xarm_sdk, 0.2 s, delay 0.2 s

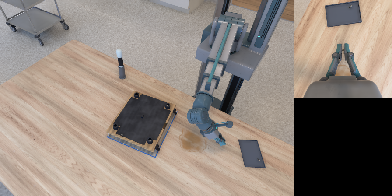R 571 256 72, -29 56 -78, 89 46 0, 6. Base. Camera 1216 299 1032, -52 -40 -76, -59 80 -2
arm.set_servo_cartesian([571.1, 256.1, 72.3, 179.8, -38.8, 117.5])
arm.set_gripper_position(53)
base.move(0.0, 0.0, 0.0)

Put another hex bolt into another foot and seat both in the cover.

arm.set_servo_cartesian([616.9, 157.7, 85.7, 181.4, -50.2, 102.4])
arm.set_gripper_position(0)
